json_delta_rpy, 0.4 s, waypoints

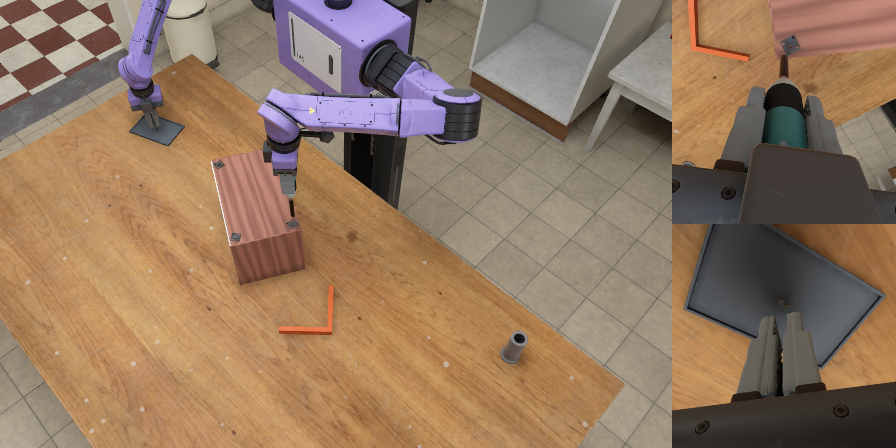R 436 -435 807, 1 1 -100, -89 46 0, 8. L 429 252 1114, 0 0 -100, -68 -73 0, 31. Base. Camera 919 951 2122, -39 -44 -81, -74 67 0

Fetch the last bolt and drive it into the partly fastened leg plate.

{"right": {"position": {"x": -6.9, "y": 4.3, "z": -7.3}, "rotation": {"roll": 6.7, "pitch": -3.3, "yaw": 33.9}, "grip": 0.09}, "left": {"position": {"x": -0.3, "y": -0.2, "z": 0.6}, "grip": 0.00}, "base": {"forward": 0.2, "left": 0.0, "turn_left": 0.0}}
